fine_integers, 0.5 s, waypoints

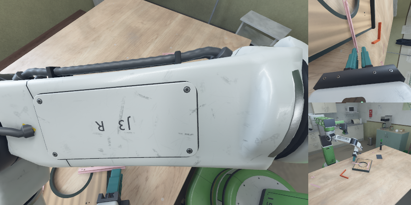R 565 215 55, 51 -64 -57, 36 -44 82, 15. Base. Head -57 63. Camera 476 142 533, 24 -38 -89, -84 -54 0
56510,21488,5533,20774,7317,3809,1506,0,0,0,-9999,11043

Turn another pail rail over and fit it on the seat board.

56294,21438,5434,20452,7211,3913,1506,1,2,3,-9994,11041
